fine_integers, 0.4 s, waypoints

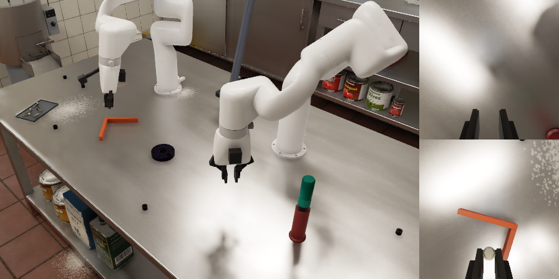R 423 -243 132, 15 -8 -99, -48 -88 0, 13. L 425 358 129, 0 -1 -100, -76 65 -1, 24. Camera 1080 886 861, -59 -55 -59, -68 73 0
42302,-24334,13165,29911,-7706,2595,1330,42518,35834,12898,13195,-28474,118,2351

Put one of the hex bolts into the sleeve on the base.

38631,-9685,11668,29852,-3341,7292,4,42570,35927,12925,13288,-28476,13,2422
